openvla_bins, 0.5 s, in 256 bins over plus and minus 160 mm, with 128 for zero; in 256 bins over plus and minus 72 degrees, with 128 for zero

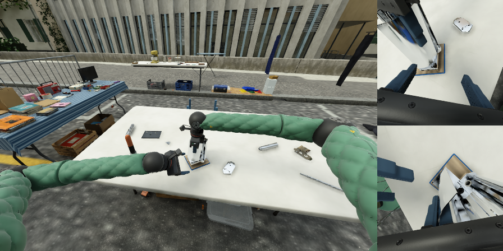R 36 145 731, -4 81 58, 22 -56 80, 2. L -21 205 685, 61 24 76, 24 85 -46, 90. Base. Camera 673, 0 -83 -56

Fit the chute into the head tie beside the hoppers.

132 128 126 130 125 132 0 128 128 128 128 128 128 208 128 128 128
